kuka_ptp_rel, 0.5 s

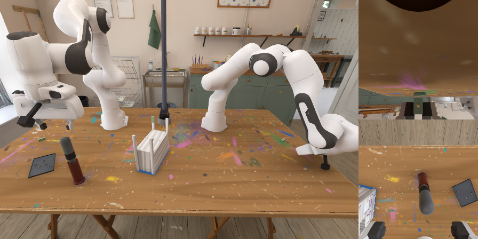R joints 4 2 0 121 0 57 5, 607 -315 303, 0 0 -100, 0 -100 0, 80. L joints -30 47 -20 98 -9 72 -30, 366 804 33, -65 -15 -74, 23 -97 0, 9. Camera 1107 108 591, -89 0 -45, -1 100 1

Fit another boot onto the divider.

L: PTP_REL {A1 3.25, A2 -15.68, A3 -1.42, A4 9.81, A5 -4.24, A6 1.22, A7 -3.31}
L: GRIP(0.4)
